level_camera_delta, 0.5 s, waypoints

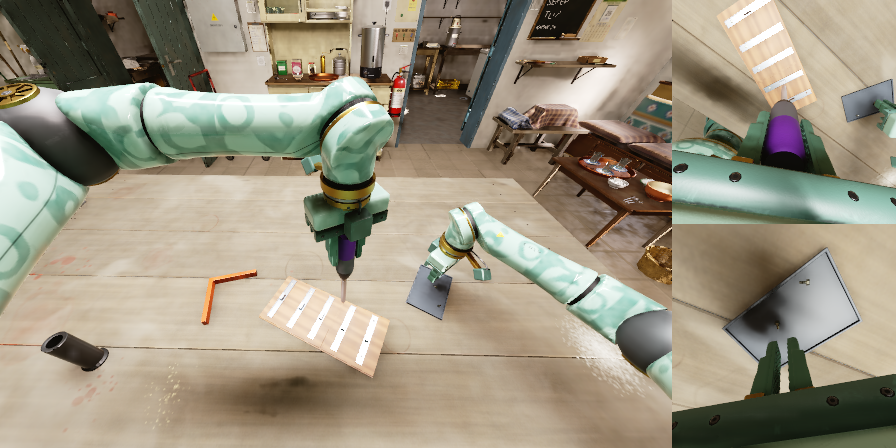R 275 531 359, -4 100 4, -80 -1 -59, 10. L 15 297 245, 1 100 -1, 91 0 41, 33. Base. Camera 1339, 0 68 73, 100 0 0

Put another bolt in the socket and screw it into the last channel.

R504516503500508499500 L500499500500500500490 B500500500
